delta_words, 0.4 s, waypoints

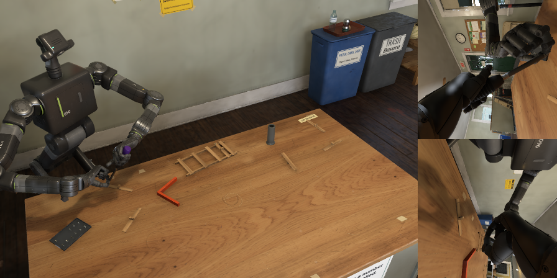R -495 1123 1226, 73 63 26, -20 -16 97, 0, tips 18 40 106, 19 52 108, 7 45 62, -10 43 56, -22 42 51. L -400 1004 1168, 20 50 -84, 80 40 44, 0, tips 64 -97 79, 21 -37 84, 5 -30 72, -10 -28 66, -29 -45 75. Base. Camera 2001, -3 59 80, 100 5 0

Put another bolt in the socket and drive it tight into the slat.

R right 1 up 2 away 2 tipaway 6 ccw 10 tipright 1t502514492i504484486m500500500r500500500l500500500 L left 9 up 5 near 5 tipnear 7 cw 10 tipleft 1t500501501i500500497m500498497r499498497l500500499 B500500500
